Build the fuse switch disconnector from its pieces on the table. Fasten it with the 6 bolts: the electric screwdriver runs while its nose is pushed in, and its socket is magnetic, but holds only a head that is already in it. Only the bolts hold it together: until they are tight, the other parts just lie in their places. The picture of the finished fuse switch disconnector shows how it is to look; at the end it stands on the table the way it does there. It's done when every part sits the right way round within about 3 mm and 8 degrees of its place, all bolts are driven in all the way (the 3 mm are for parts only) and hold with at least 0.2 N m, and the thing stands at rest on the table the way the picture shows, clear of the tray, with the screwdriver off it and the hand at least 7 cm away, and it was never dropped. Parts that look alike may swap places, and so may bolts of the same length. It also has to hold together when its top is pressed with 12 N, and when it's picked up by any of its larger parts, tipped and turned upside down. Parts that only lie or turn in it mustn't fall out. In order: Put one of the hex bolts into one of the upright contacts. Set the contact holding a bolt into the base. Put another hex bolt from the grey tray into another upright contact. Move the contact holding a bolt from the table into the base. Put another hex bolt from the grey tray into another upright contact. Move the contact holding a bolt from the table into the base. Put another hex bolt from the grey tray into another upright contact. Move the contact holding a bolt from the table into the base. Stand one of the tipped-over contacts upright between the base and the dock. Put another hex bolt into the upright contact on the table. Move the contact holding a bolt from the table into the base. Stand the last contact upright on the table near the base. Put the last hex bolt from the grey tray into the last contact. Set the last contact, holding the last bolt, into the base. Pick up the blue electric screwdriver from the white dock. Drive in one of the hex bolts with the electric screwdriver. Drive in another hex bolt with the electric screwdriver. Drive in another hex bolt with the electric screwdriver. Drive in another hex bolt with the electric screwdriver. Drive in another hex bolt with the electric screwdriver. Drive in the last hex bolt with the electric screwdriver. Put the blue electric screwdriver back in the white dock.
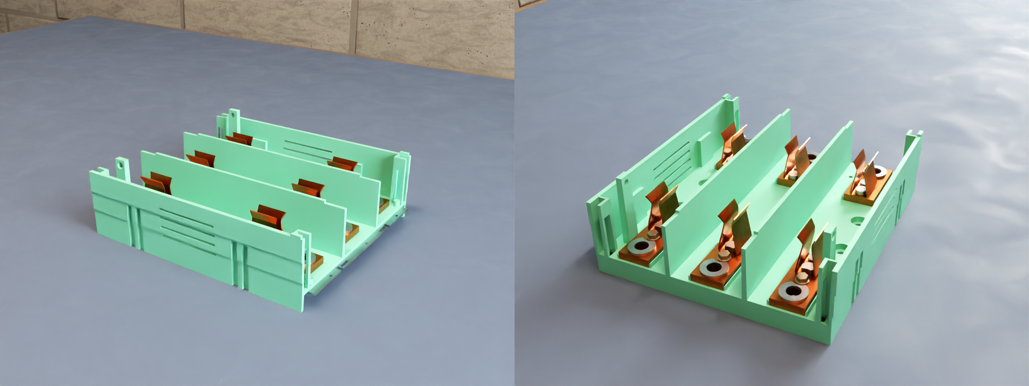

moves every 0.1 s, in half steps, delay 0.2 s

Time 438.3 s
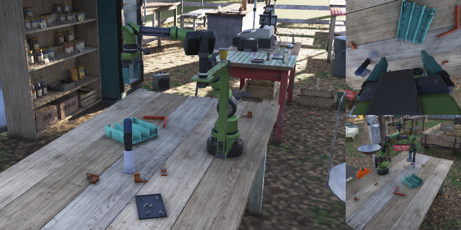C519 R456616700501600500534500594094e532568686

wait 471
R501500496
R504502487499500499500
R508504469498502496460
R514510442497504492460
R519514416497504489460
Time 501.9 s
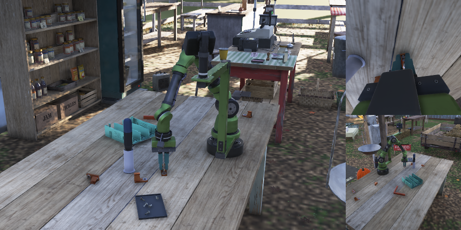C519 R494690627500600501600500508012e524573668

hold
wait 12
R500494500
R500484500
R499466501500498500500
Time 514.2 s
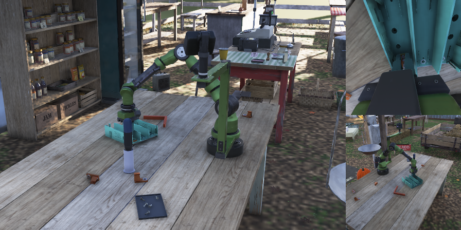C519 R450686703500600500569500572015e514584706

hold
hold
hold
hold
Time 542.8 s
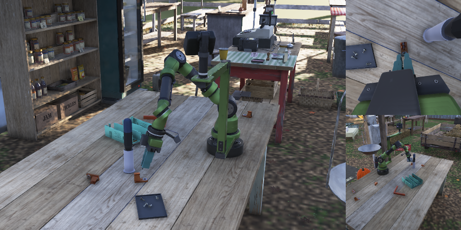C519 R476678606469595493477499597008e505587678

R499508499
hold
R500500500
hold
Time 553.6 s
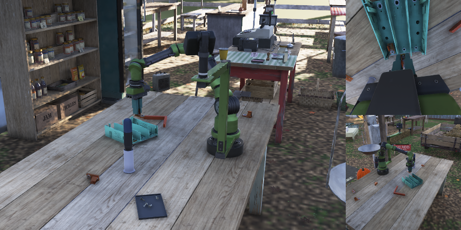C519 R460662713501600499567500575012e534579721

R500530500
R500518500
R499508501
R500502500
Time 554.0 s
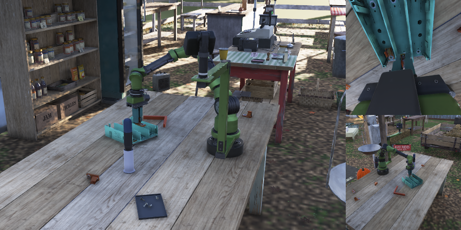C519 R460671713500600500569500572012e531583724

R500500500
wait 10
R500502500
R500510500499500501500
R500522500
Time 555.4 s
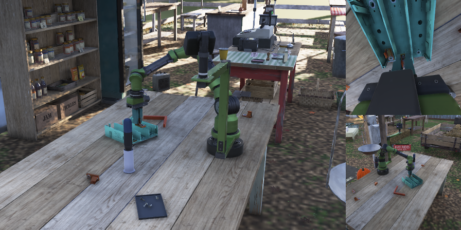C519 R460672714500600500569500572012e531583724

R499536501
R499544501
R499544501
R499536499e488520513
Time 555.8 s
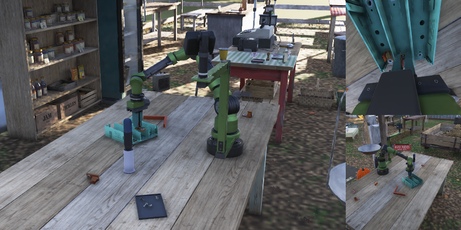C519 R460678714500600499569500573012e530585725

R500522497
R500512500
R500508500
R500506500
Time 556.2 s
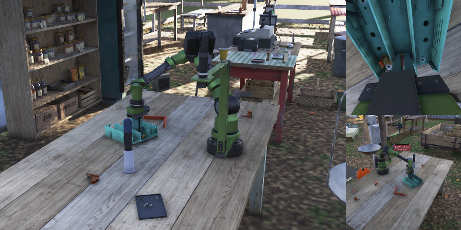C519 R460684713500600500569501573012e527589727

R500504500
R501504501
R500506500
R500504500
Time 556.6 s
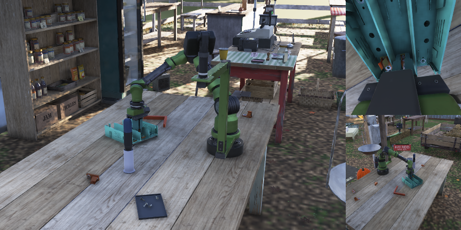C519 R460686714500600500569500572012e526589728

R500502500
hold
hold
hold
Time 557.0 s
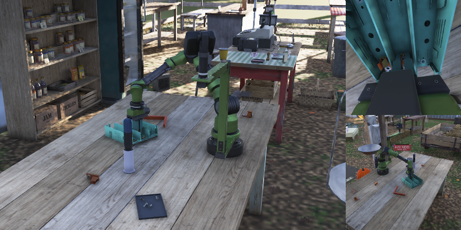C519 R460686714500600500569500573012e526590728

hold
hold
hold
hold
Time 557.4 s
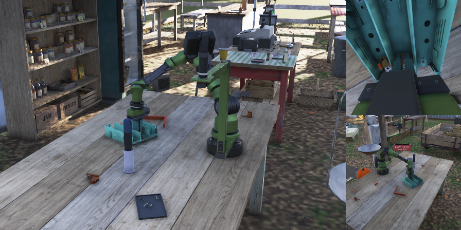C519 R460686714500600500569500572012e526590728

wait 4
R500500500
hold
R500498500
hold
R499498501
hold
R500500500
R501502499
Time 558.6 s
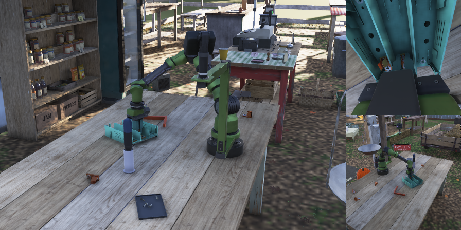C519 R460686714500600500569500572012e526589728

hold
hold
hold
hold
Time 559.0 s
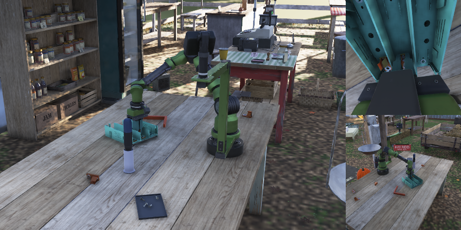C519 R460686714500600500569500572012e526589728

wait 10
R499498501
hold
hold
hold
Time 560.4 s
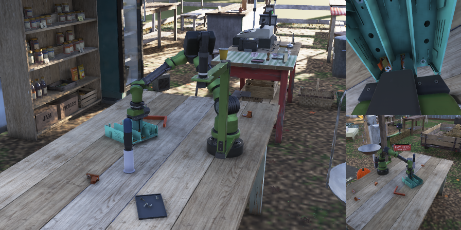C519 R460686714500600500569500573012e526589728

hold
R500502500
hold
R501502499
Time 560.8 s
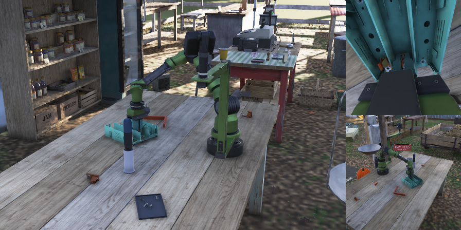C519 R460686714500600500569501572012e526589728

hold
hold
hold
hold
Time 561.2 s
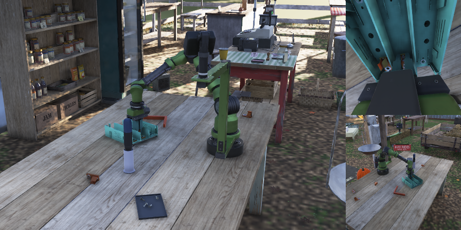C519 R460686714500600500569500573012e526590728

hold
hold
hold
hold
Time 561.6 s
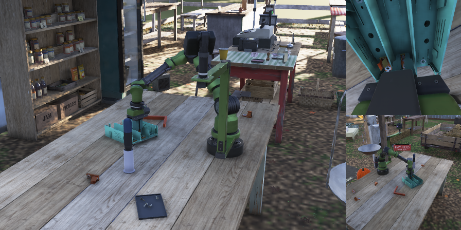C519 R460686714500600500569500573012e526590728

hold
hold
hold
R500502500500500500514
R500502500500500500510
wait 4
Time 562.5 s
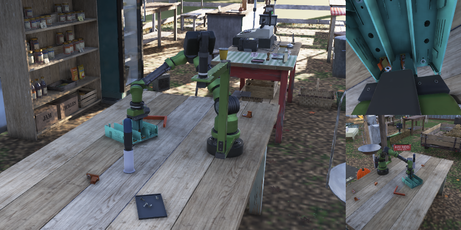C519 R460687714500600499569500572020e526590728

hold
hold
hold
hold
hold
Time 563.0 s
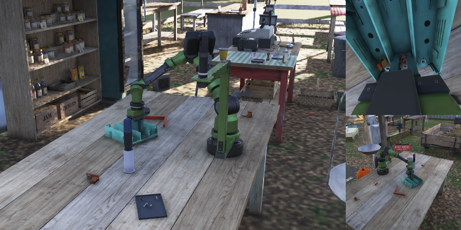C519 R460687714500600499569500572022e526590728

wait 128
R500496500
R500488500
R500476500
R500458500
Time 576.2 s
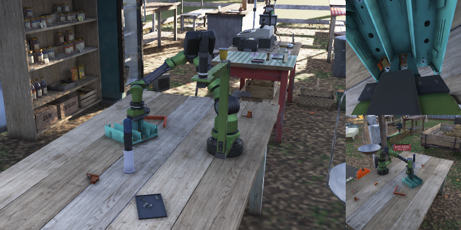C519 R460686714500600500569500573022e526589728

R496446496
R483448486500498500500
R468456472500496500518
R448466453499496499500e460512481
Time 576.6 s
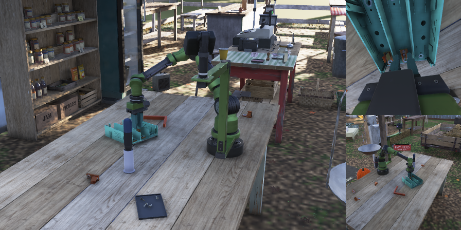C519 R459677713500600499569501573022e529586725

R433476436499496499500
R432484424499496499500
R437488418499494499500
R444494414499494499500e438530455
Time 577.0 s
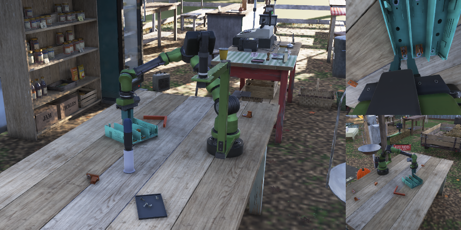C519 R447670702501600499567501575027e521587721

R448496409499494499500
R454496406499494499500
R461496405500494500500
R467500402500494500500
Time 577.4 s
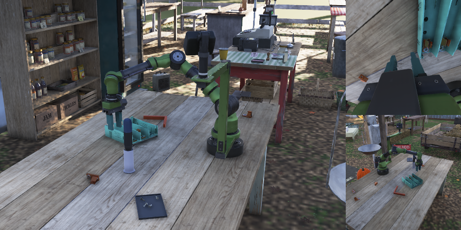C519 R435668683503600498563500578040e508593710

R472502399499492499500e460534437
R479498397499492499500
R486498396499494499500
R492500396499494499500
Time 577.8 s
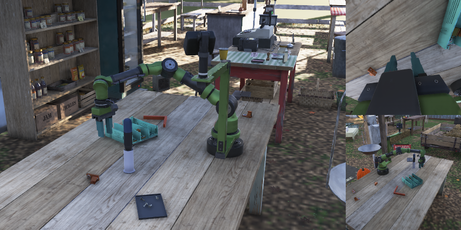C519 R428668662504600498559500581040e498600696

R499504397499492499500
R508504397497492500500
R515506398497492500500
R522506399499492499500
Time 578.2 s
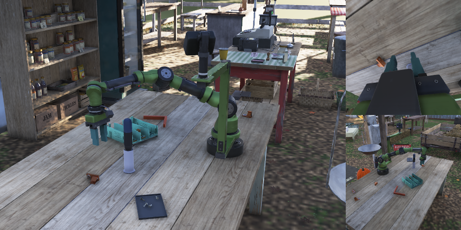C519 R427668639506600497555499584040e493606679

R526504400499492499500
R532504400497494497500
R536502402497494497500
R543504403500492497500
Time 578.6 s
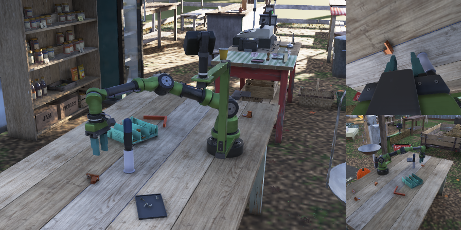C519 R432669617507600496550500587040e493611664

R546504406499492499500
R553506410499494499500
R557506414499494499500
R562508418499492499500e519512460
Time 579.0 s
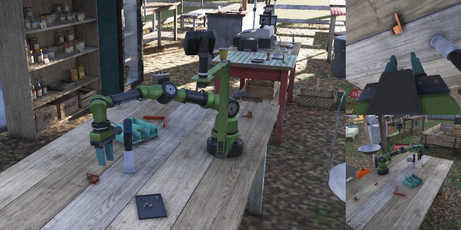C519 R441670596509600496545500589040e496615649

R566510425499494499500
R572512428498494496500
R576512429498494496500
R582514434499494499500
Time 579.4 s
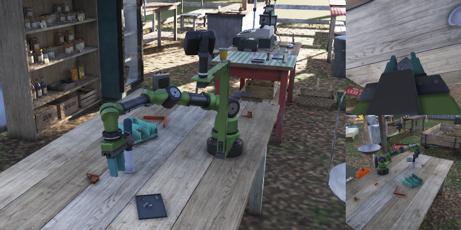C519 R455672579510599496541500591040e500617641

R585514440499494499500
R582518446499494499500
R575524453499496499500
R566526463499496499500e508506488
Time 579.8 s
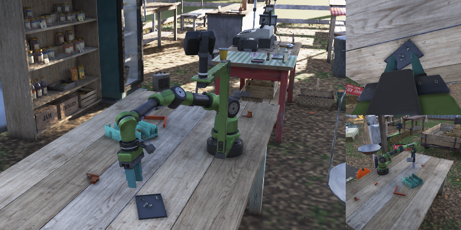C519 R473675565512599496537499593040e505615635

R552530475
R531534485
R513534493
R503526500
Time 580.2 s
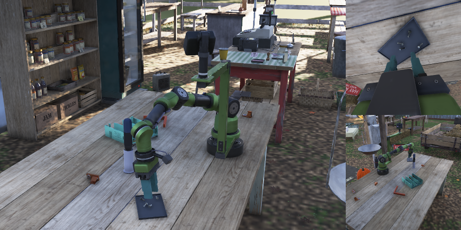C519 R486682558513599496534500594040e507616633

R500514500500498500500
R499506501
R500502500
hold
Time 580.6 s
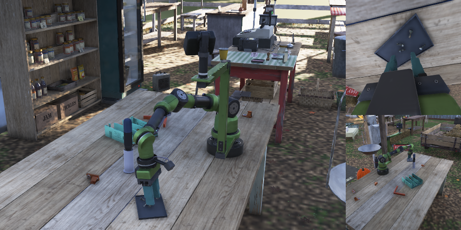C519 R486686557513599496534500594040e506618632

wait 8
R500502500500502500487
R499508499500506500500
R497516497501510499500
R497520497500510500500
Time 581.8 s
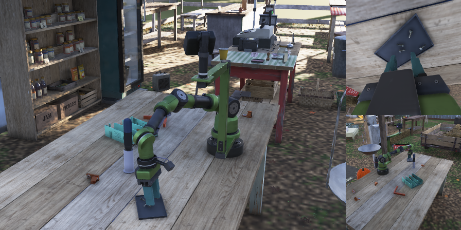C519 R486687557513599495535500594040e506618632

R499520499500506500500
R499516499
R500510500
R500506500
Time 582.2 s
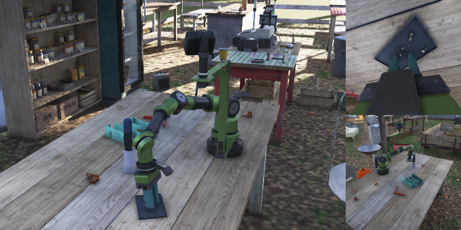C519 R486690557513599495540499592027e506620632

R500504500
hold
hold
R500502500500500500473
hold
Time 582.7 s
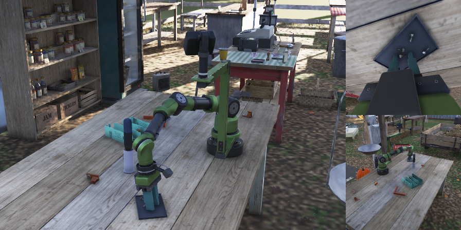C519 R486692557513599495540499592027e506621631

hold
hold
hold
hold
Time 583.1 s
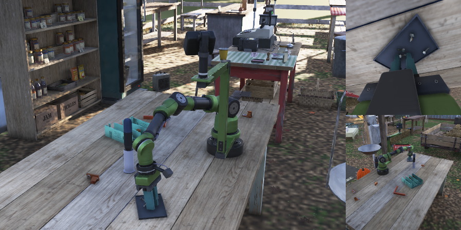C519 R486692557513599495540499592018e506621631

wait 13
R500498500
R500490500
R499476501
R499458510500496500500
R501450525500490500500
R500456555500478500500e474450559
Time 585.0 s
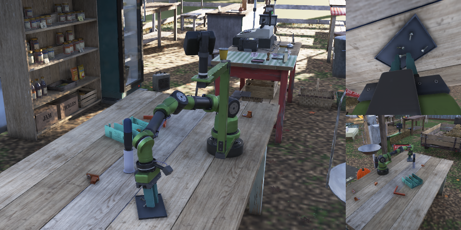C519 R486689557513599495540499592018e506620631

R500468583500470500500
R502480599500464500500
R505488602501462499500
R502494605501460499500e484462587
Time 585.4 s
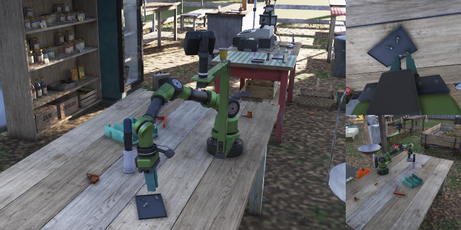C519 R486680571513599497523500597018e502609643

R501498606501456499500
R501502606501456499500
R500506605501458499500e498476581
R498510598501460499500
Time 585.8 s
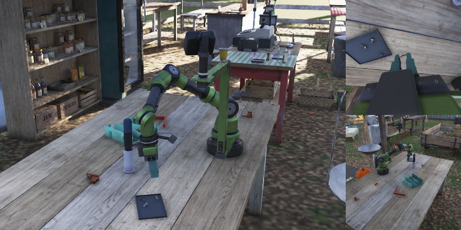C519 R486679593514599501493500600018e499600662

R498514589500464500500
R499516576501470501500
R501518562503476500500
R503520549501482499500
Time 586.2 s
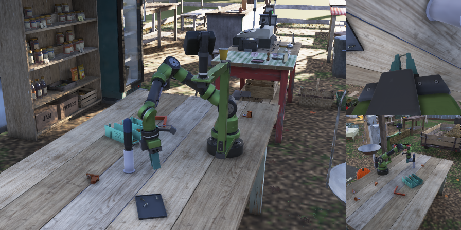C519 R486681614513599504465500594018e499595679

R501522540500486500500e498506531
R499522530500488500500
R499524521500490500500
R500524511
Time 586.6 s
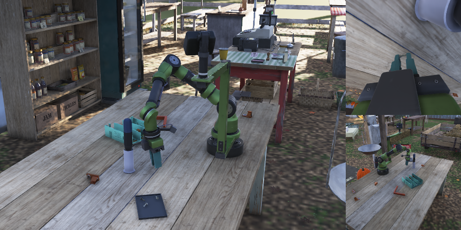C519 R487686624512599507453500588018e500594686

R500522506500498500500
R501518501
R501516501
R501510501
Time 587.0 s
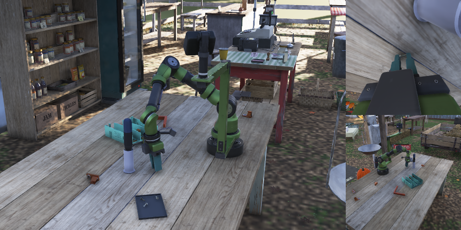C519 R487691626512599507450500587018e499596688

R500506500
hold
R500500500500500500514
R500500500500500500509
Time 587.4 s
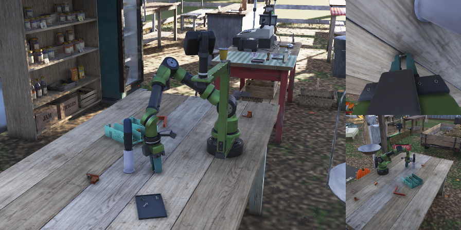C519 R487693626512599507450500587018e498597688

hold
hold
hold
hold
hold
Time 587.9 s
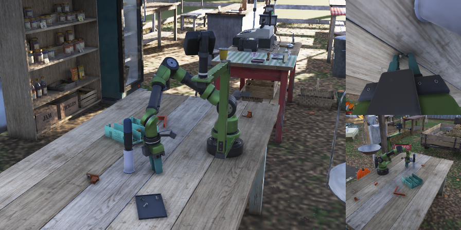C519 R487693626512599507450500587027e498597687

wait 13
R500498500
R501488499
R500476500500498500500
R499466501504488496500
R500456503508476488500
R504452501512468484500
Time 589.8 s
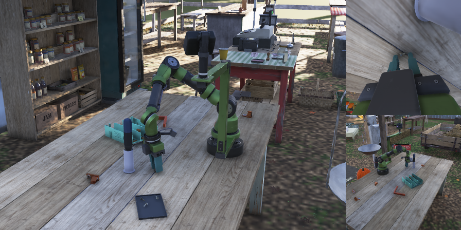C519 R487690626512599507449500586027e499596688

R504452501514464483500e502494469
R503452503517458483500
R504452504521454484500
R504450504524452484500
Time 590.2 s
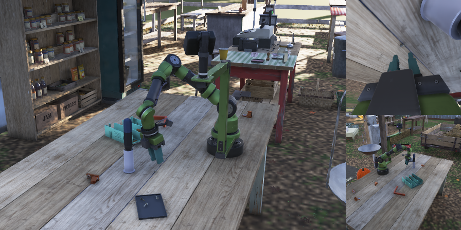C519 R488680626520596518432500573027e501593683

R502450504525452485500
R501454499528452488500
R501460496528450491500
R501486493530450492500
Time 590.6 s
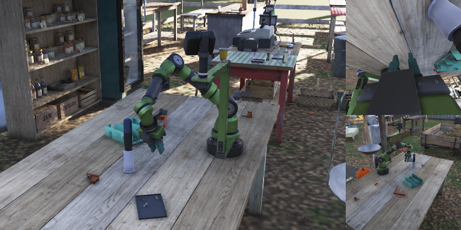C519 R488669627521589541411500546027e504590671

R500516492530450495500e508518436
R497536492530450498500
R494542494528452499500
R493542499527454504500
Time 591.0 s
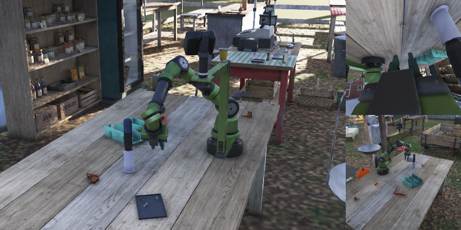C519 R488666626507577564401500510027e508590657

R492542500526454505500
R492540500523458505500
R493538499520462508500
R494536500517468508500
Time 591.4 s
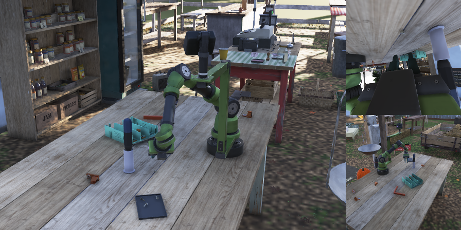C519 R487675625481562576403500475027e510596645

R494530500513474507500e501522479
R496522499507486504500
R499514499503494503500
hold
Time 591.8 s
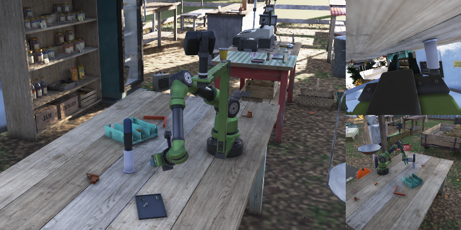C519 R485682625459550576412500452027e511600638

hold
R500500500
hold
hold
hold
